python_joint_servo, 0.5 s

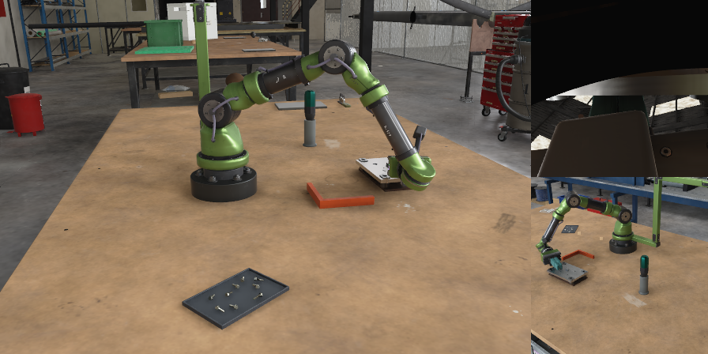R joints 26 62 -6 86 -66 -115 -112, 466 -33 817, 26 95 -16, -97 26 0, 6. Camera -70 -1216 1199, 14 94 -32, 99 -15 -2
arm.servo_j([0.452, 1.076, -0.110, 1.506, -1.145, -2.009, -1.950])
arm.gripper.move(0.006)

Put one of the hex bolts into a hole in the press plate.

arm.servo_j([0.450, 1.089, -0.110, 1.497, -1.144, -2.006, -1.955])
arm.gripper.move(0.004)
